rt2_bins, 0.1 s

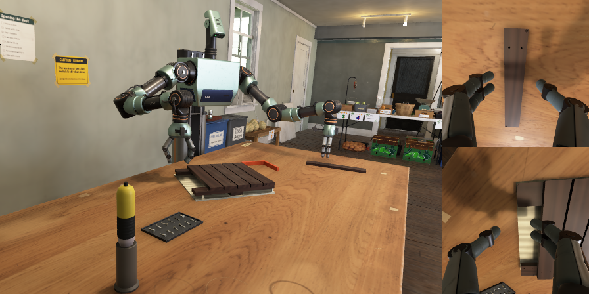R 417 -465 853, -1 -2 -100, 37 93 -2, 50, tips 0 -34 145, 12 33 147, -12 34 147. L 639 298 831, 0 -1 -100, -40 92 -1, 71, tips 0 44 145, 12 -44 147, -12 -44 147. Base. Camera 1382 -1173 1168, -70 68 -21, 69 72 5

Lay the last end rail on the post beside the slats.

0 128 128 128 128 128 128 153 128 128 128 128 128 128 128 128 128 128 128 119 128 128 128 156 128 120 126 128 133 127 128 134 127 128 128 128
